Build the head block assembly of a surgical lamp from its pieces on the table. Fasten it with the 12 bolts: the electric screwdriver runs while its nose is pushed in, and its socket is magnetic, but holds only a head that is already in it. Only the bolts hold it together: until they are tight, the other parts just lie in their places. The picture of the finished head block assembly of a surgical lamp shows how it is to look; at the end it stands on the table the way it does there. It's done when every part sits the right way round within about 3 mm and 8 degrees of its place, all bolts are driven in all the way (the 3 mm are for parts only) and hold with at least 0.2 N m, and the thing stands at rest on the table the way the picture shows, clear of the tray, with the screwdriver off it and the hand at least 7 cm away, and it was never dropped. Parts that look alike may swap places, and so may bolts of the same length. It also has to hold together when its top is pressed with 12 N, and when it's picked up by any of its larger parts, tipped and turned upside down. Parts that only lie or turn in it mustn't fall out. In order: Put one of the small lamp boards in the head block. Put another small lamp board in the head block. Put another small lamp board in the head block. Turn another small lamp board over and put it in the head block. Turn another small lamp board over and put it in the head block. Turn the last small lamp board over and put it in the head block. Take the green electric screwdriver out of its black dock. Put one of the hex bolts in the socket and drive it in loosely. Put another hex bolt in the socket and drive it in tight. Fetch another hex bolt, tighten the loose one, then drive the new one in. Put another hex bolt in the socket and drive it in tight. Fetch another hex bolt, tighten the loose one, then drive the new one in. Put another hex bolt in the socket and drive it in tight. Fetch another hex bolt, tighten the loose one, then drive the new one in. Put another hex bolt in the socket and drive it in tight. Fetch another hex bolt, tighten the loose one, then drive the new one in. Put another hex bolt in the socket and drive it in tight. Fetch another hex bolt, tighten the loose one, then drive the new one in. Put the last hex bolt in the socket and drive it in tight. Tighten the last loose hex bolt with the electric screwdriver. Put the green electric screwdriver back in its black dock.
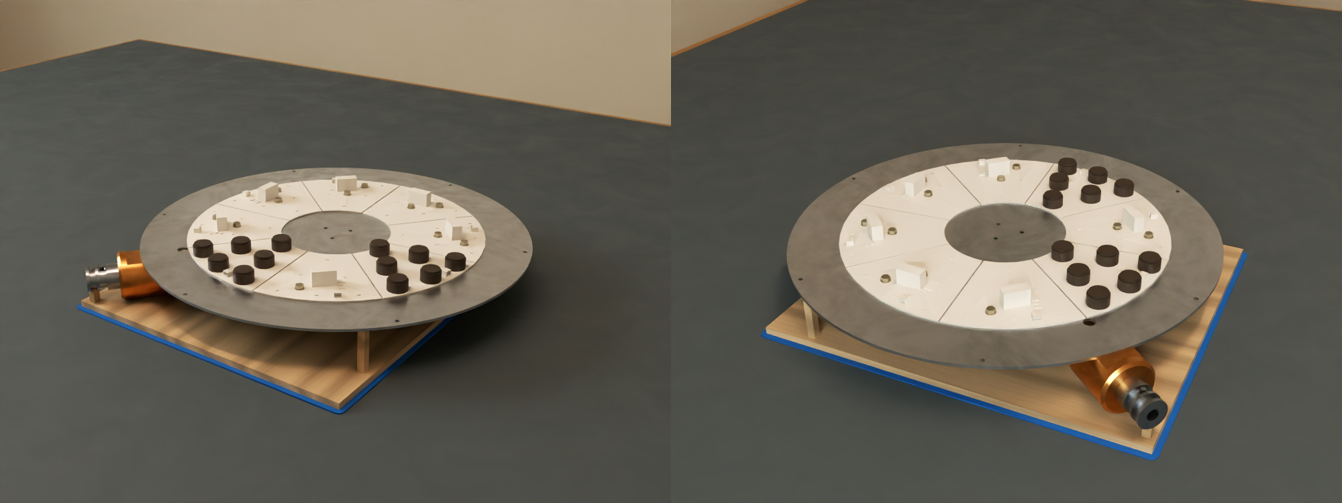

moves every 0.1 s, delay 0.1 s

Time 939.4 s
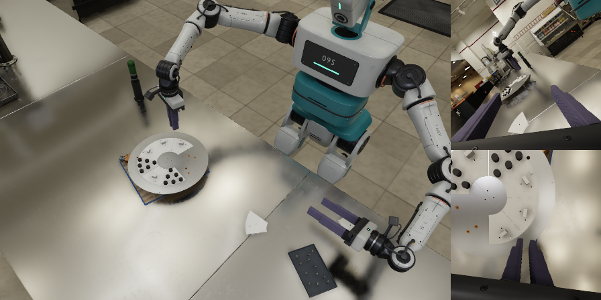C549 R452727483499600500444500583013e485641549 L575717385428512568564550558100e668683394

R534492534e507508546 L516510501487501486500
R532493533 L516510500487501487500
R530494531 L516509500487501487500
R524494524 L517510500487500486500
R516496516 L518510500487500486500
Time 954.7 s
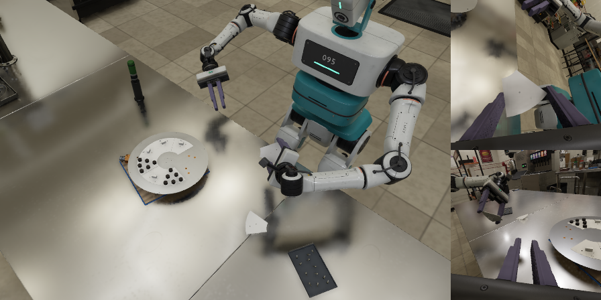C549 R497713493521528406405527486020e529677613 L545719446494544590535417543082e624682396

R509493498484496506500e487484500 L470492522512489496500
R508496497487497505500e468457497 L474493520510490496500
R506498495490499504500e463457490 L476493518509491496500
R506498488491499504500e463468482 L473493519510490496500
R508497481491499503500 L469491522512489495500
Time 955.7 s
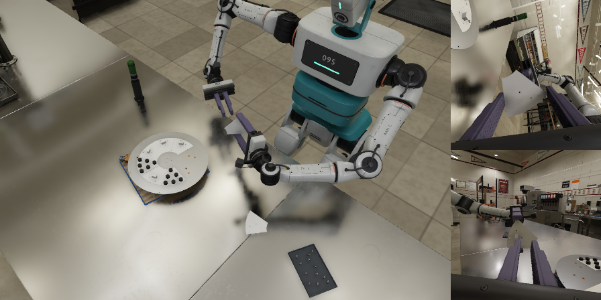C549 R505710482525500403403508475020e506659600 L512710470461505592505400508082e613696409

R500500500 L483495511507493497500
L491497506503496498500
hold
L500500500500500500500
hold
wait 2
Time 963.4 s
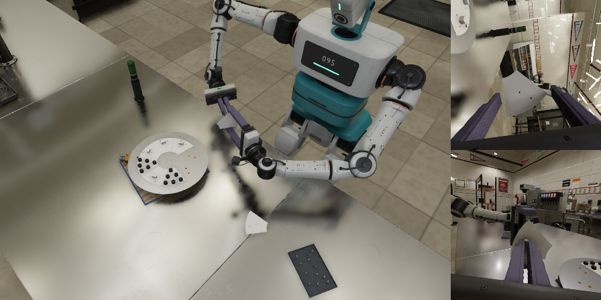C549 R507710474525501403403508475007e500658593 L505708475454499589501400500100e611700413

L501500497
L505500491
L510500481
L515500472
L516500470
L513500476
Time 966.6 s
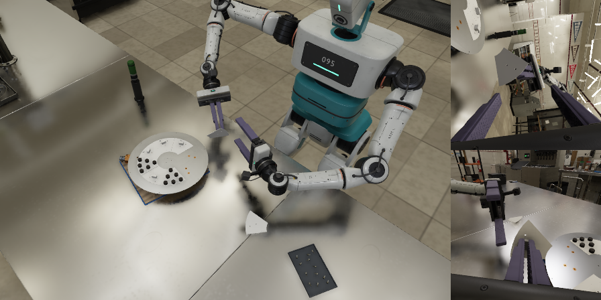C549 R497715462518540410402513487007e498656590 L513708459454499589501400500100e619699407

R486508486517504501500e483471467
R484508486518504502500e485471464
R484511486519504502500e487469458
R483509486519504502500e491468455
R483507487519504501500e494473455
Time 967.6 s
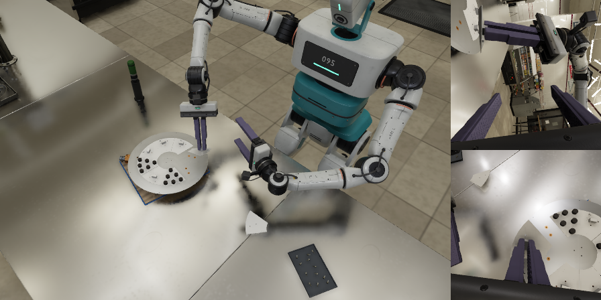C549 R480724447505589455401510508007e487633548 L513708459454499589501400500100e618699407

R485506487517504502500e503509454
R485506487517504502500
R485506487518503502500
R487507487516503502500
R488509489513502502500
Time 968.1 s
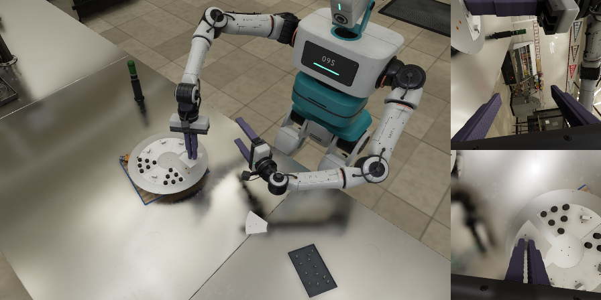C549 R472727439502599488401504516007e490637520 L513708459454499589501400500100e618699407

R491512493509501502500
R495515496506501502500e507520482
R497517499
R498518500
R500512500
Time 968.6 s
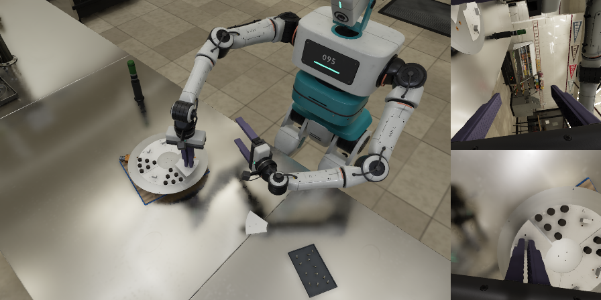C549 R468735437499600501402499519007e496647504 L513708459454499589501400500100e618698408

hold
hold
hold
hold
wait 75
R499503500500501500500
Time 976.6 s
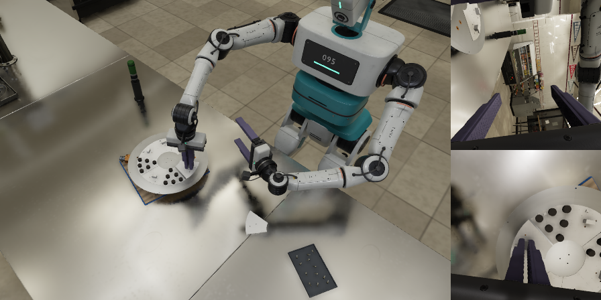C549 R468737437499600500402499519007e496648504 L513708459454499589501400500100e618698408

R499505500
R500505500
R500503500
R499502500
R498501501
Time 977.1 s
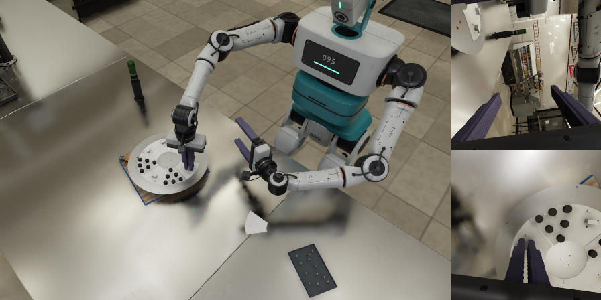C549 R468739437499600501402499520007e496649504 L513708459454499589501400500100e618698408

hold
hold
hold
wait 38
R499501500500501500514
R499501500500501500506
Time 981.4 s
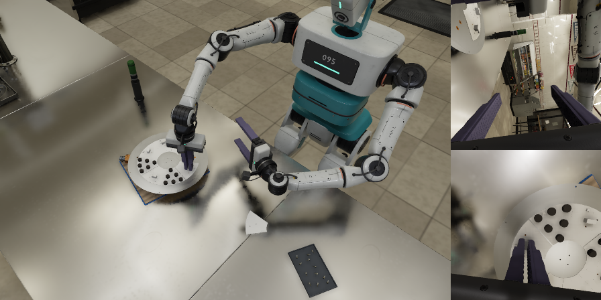C549 R468739437499600501402499520007e496650504 L513708459454499589501400500100e618698408

R500501500500500500500
hold
R500497499 L500500499500499499500
R500489499 L500500496500498497500
R500481504 L500501491500495494500
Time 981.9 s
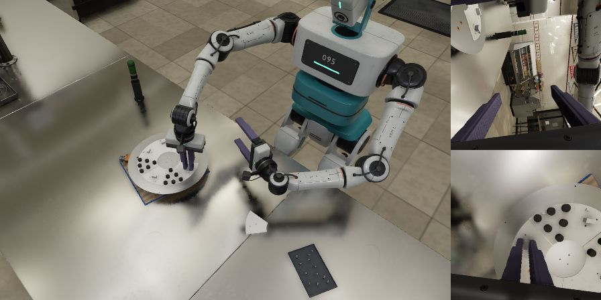C549 R468738437499600501402499520013e496650504 L513708459453500588499400499100e619698407

R501477515 L500501485500491491500
R502478527 L500502482499489488500
R504485540 L500502480499488487500
R505491549 L500502479500488486500
R507494553e486490555 L500502479500488486500
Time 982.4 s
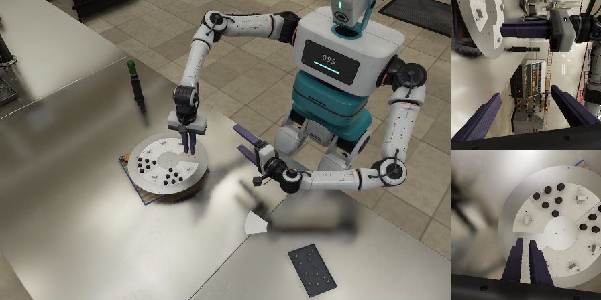C549 R469728451499600500402499520013e490639518 L513709450439512578479402498100e628694401

R506494554 L501502479499488486500
R505494553 L501503479499488486500
R506494552e496507555 L501503479499487486500
R506494553 L502504479499487486500
R504494554 L502504479500488486500
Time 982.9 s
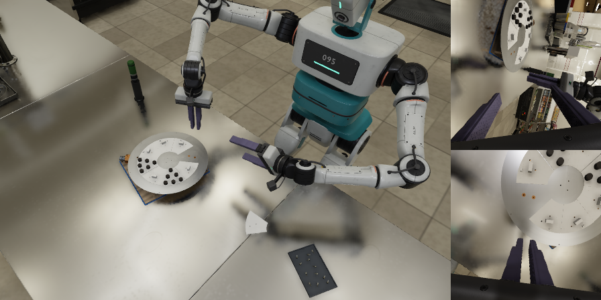C549 R473724480499600500402499520013e485637550 L513710438427531561454411492100e636682392

R505494552 L503506479500488486500
R505495545e511516545 L503507479499488485500
R503497533 L503507480499488485500
R501498520 L502508479499487486500
R500499508 L503509479500488486500
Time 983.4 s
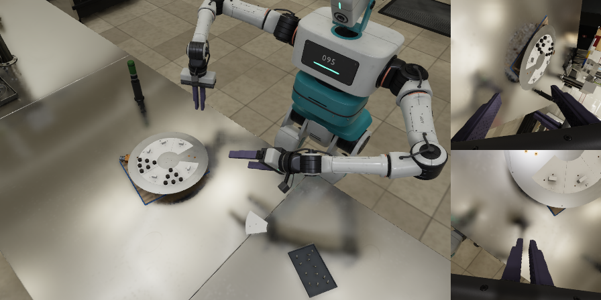C549 R476722504499600500402499520013e491644576 L515714427426552543436426479100e637663387

R500500502 L504509478500488485500
L504508478499487485500
L504507479499487486500
L504507479499488486500
L504508478499488485500
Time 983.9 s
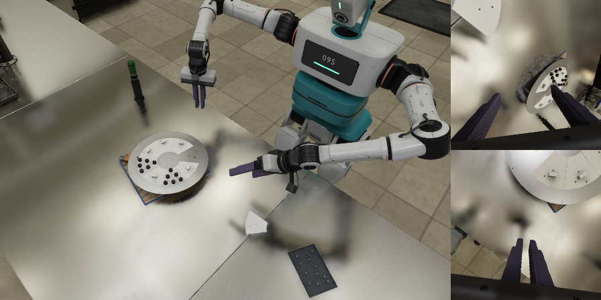C549 R476722505499600501402499520013e491645578 L517719415435571526425445463100e631643389

L505509479499487485500
L506509480499487486500
L506509479499488486500
L506510479499488485500
L505511480499488485500e479499509
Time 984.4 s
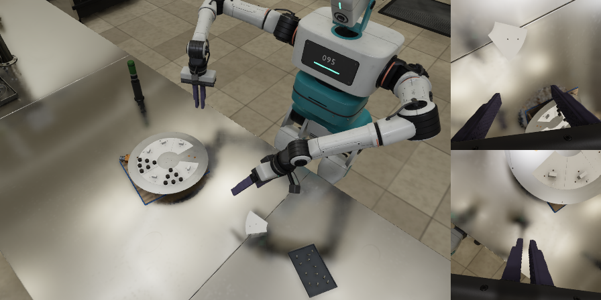C549 R476722505499600501402499520013e491645578 L519723403452587511424465445100e621633395

Re500502500 L506512481499487486500
L506513480499487486500e481512507
L506513479499488486500
L506512480499488486500
L506513481499488486500e475519512
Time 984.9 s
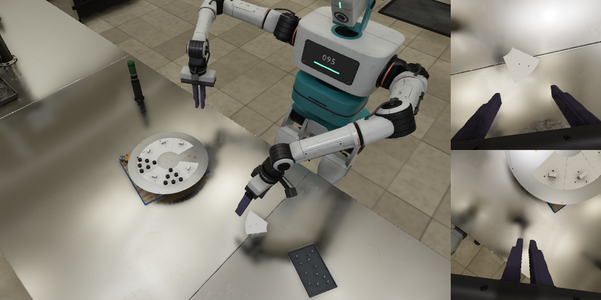C549 R476722505499600501402499520013e491644578 L523730391477597502432485428100e609637399

Re500502500 L506514482499488487500
L506516484499489488500
L504517489499493491500
L502518493499496495500
L501520496e495520504
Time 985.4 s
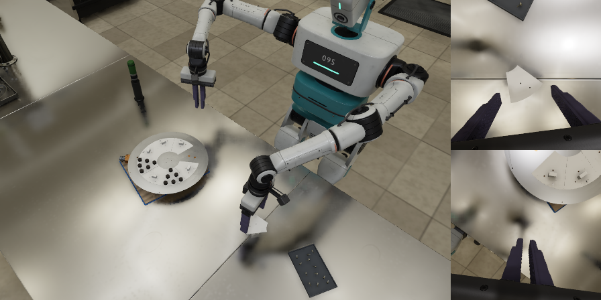C549 R476722505499600501402499520013e491645578 L526739383498600498445498417100e596649408

L500517499
hold
hold
L499500499
hold
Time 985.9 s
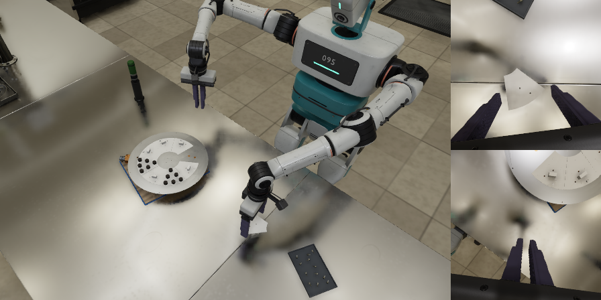C549 R476722505499600501402499520013e491645578 L526744383499600498445497416100e594656409

hold
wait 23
L500501500
L500506500
L501512501
L501513501
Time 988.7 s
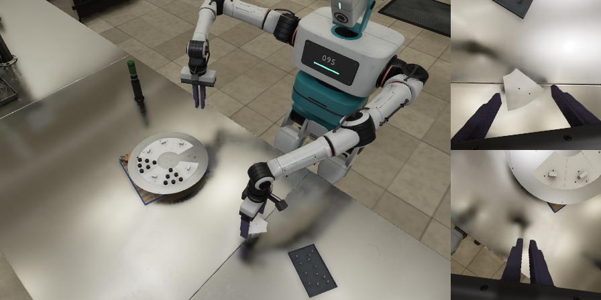C549 R476722505499600501402499520013e491645578 L526745383499600498445497416100e594657409

L501512500
L500507500
hold
hold
L500500499500500500494
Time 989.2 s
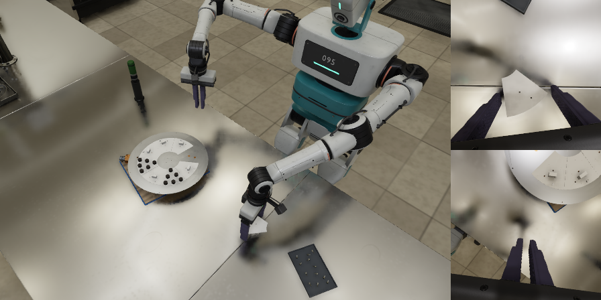C549 R476722505499600501402499520013e491645578 L526750383499600498445497416100e593660410

hold
hold
hold
hold
L500500500500500500494
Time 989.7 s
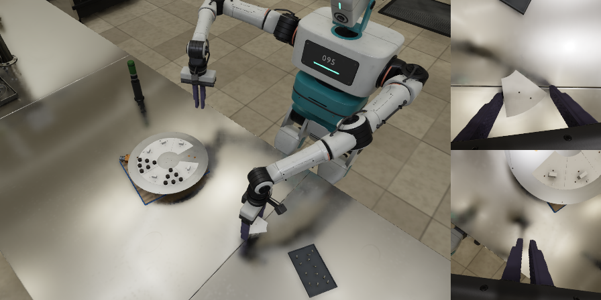C549 R476722505499600501402499520013e491645578 L526750383499600498445497416094e593660410

hold
L500500500500500500494
hold
L500500500500500500494
hold
L500500500500500500494
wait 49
R501500498499500499507 L500497500
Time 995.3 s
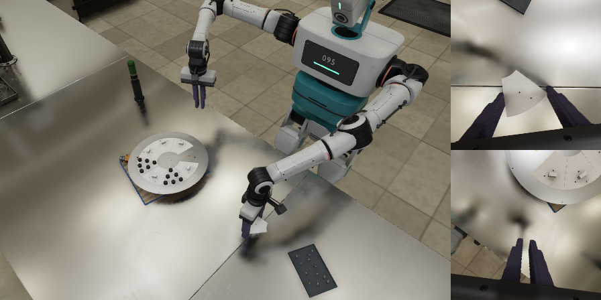C549 R476722505499600501402499520013e491645578 L526750383499600498445497416082e593660410

R504499494497500497500 L500490500
R508498488495501494500 L500482501
R513497479492502491500 L500475503501501502500
R516496473489502488500 L499473505503502505500
R517494471488502487500 L498478509505503509500
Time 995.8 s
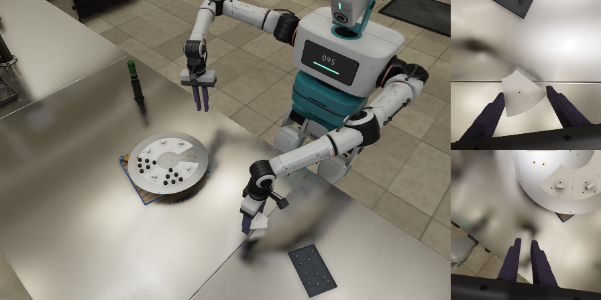C549 R480721497510599491403512521020e491645577 L526741384496600498445497417082e596654407

R518493470487502487500 L496484513506504512500
R518493469487502487500 L496488515506505514500
R517493470487503486500 L496489516507506515500
R517493470487503486500 L496491516507506516500
R517493470487502486500 L496491516507506516500
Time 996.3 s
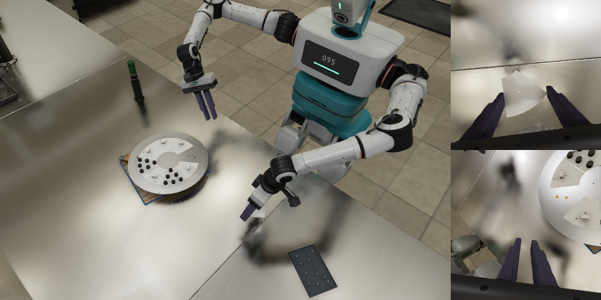C549 R490717481534588467411541519020e490647575 L524733391472596511439491422082e611646396

R517493470487502486500e497503493 L497490516507506515500
R517493470487503486500 L497490516507506515500
R516493471487503487500 L497491516507506516500
R517492471487503487500 L497490516507506516500
R516491471487503486500 L497489516507506515500
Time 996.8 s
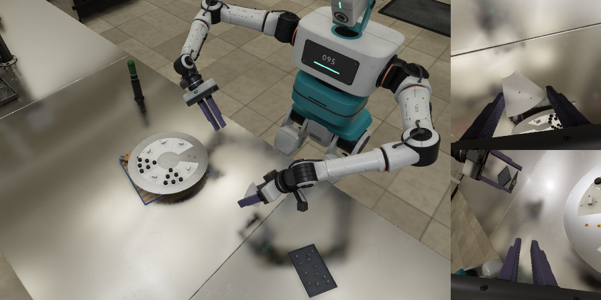C549 R499713464552566446426566509020e488650571 L522728400448581527434481427082e627650389

R516491471487502486500 L497489516507506515500
R515491471487502486500 L497489515507506516500
R515491471487503487500 L498489515507506516500
R516491471488503487500 L499489516507506515500
R518493471489502488500 L498488516507506515500
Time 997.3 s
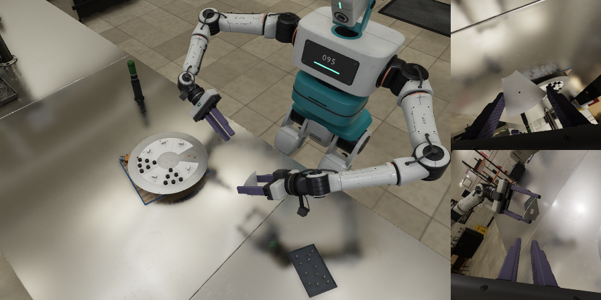C549 R508708447563535430446584494020e486659564 L521722409431559543433471432082e639663387

R520496471491502491500e499516480 L499488515507506516500
R520499473494502494500 L499488516507506516500
R516502479 L499488516506506516500
R511503486 L499489516506506516500
R506502494 L500488515507506516500
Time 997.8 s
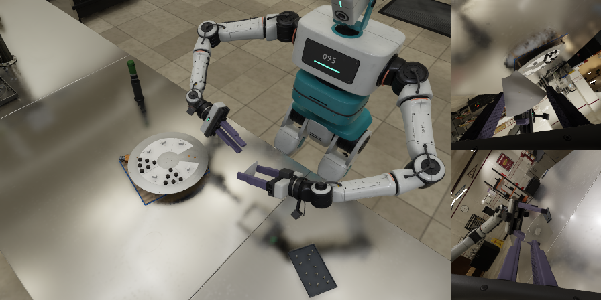C549 R517707433564519426456588485020e485667554 L520715418424531557436460435082e644679390

L501488515507506515500
L501489514506505514500
L500490512505504513500
L500493509504503509500
L500496505502502505500
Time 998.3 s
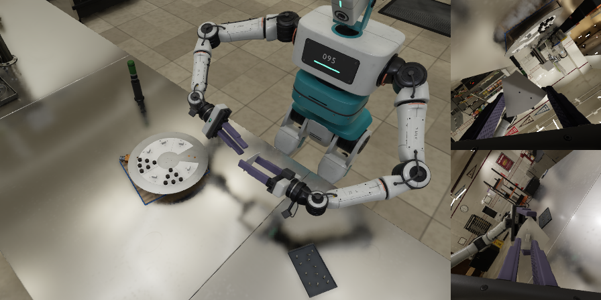C549 R518707432564519426456588485020e485668552 L521709425425503566441451436082e643692397

L500497502501501503500
hold
hold
hold
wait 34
R502500496
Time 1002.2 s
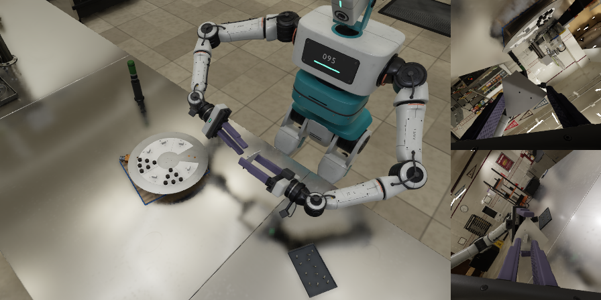C549 R518707432564519426456588485020e485668552 L521708426426500567442450436082e642694398

R505500492501499500500
R508501490
R510502489
R509503490500500501500
R507502492
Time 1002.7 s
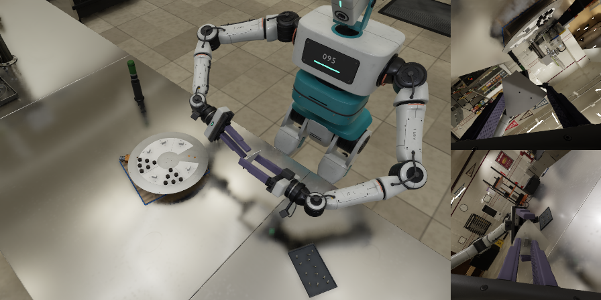C549 R521708428565520426456588485020e485668548 L521708426426500567442450436082e642694398

R504501496500500500500
hold
hold
R500500500500500500480
hold
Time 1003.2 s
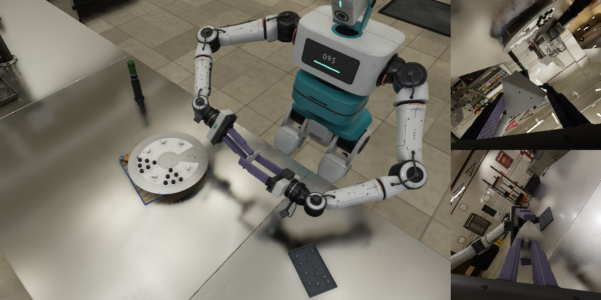C549 R523708426565520426455588485020e485669546 L521708426426500567442450436082e642694398

hold
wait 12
L500500500500500500518
hold
hold
hold
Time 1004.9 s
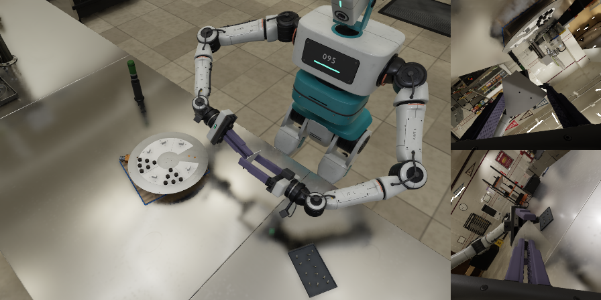C549 R523708426565520426455588485007e485669546 L521708426426500567442450436088e642694398

hold
L505500496
L511500490
L519500483
L526500477
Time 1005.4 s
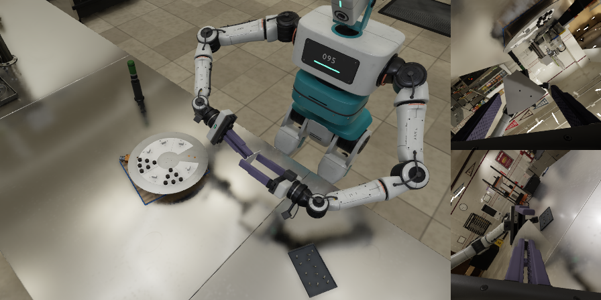C549 R523708426565520426455588485007e485669546 L523708424426500567442450436100e644694397

L524500478
L517500484
L509500492
L503500497
hold
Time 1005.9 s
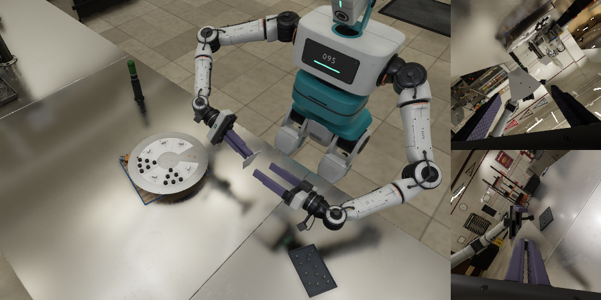C549 R523708426565520426455588485007e485669546 L533708414426500567442450436100e651692396

L500500500
hold
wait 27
R499500500500499501500
R497501502501498503500
R493503504502497506500
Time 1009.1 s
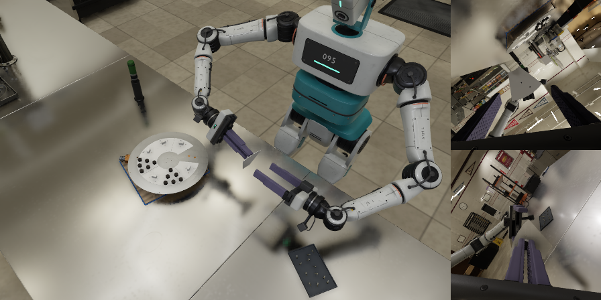C549 R523708426565521427454588485007e485669546 L534708414426500567442450436100e651692396

R488506507504494510500
R484508510505492513500
R482509511505491514500
R481510511506490515500
R481510511506490516500e499478487
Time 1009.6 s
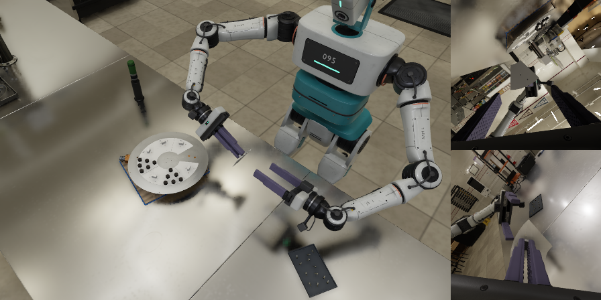C549 R515712431567541438439577484007e484661543 L534708414426500567442450436100e651692396

R481509511506491516500
R480508511506491516500
R480508511505490515500
R479509511505490515500
R479509511506491516500
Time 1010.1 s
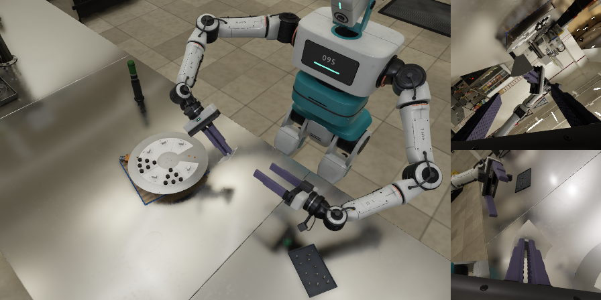C549 R504717438561566456422558478007e484652537 L534708414426500567442450436100e652692396

R479508511506491516500
R478508512506491515500
R478508511506490515500
R478508511505490516500
R478507511505491516500
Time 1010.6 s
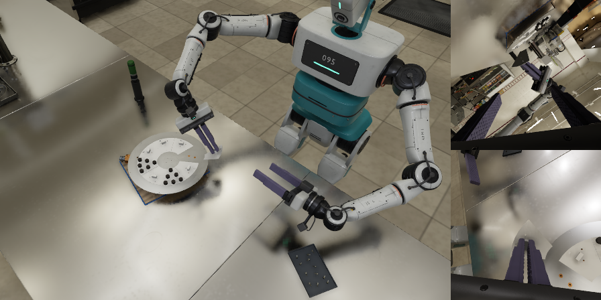C549 R492722444545586475412537468007e485645530 L533708414426500567442450436100e652693396

R477507512506491515500e504486490
R477506511506490515500
R477506510505491516500
R478507510505491516500
R478507511506491515500e503496495
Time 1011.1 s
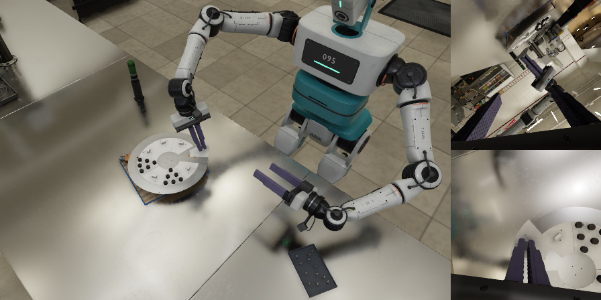C549 R479725450520597490412514455007e487639526 L534708414426500567442450436100e651692396

R480508510505491514500
R483511508504493511500
R488514505503496508500
R493517503502498505500e499509497
R497519501
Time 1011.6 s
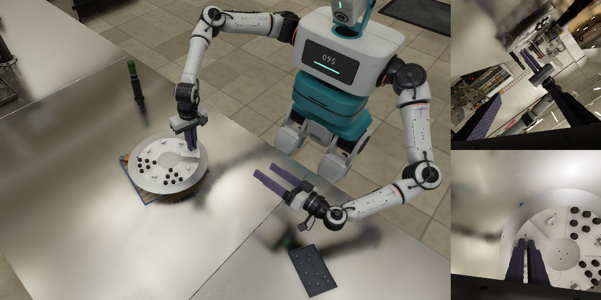C549 R470732455500600500417500445007e488638523 L534708414426500567442450436100e651692396

R499516500e497516501
R500509500
hold
hold
hold
hold
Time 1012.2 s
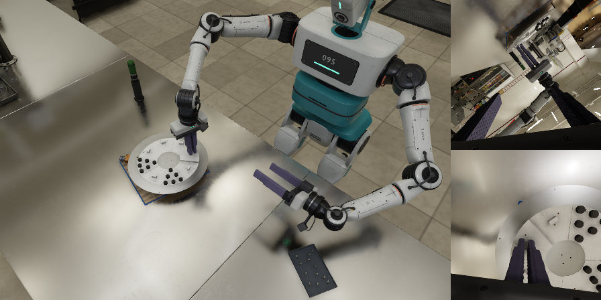C549 R470737455499600500417500445007e487643523 L534708414426500567442450436100e651692396

hold
hold
hold
R500500500500499500500
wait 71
R500501500
R500504500
R500505500
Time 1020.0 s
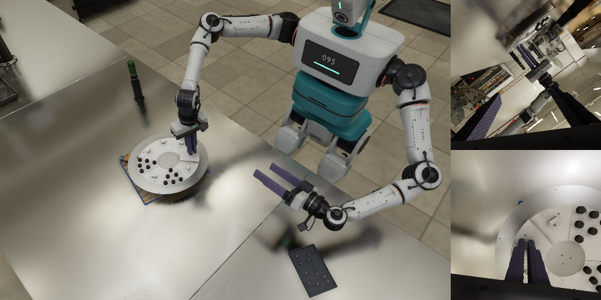C549 R470737455499600500417500444007e487643523 L534708414426500567442450436100e651692396

R500504500
R499503500
R498501499
hold
hold
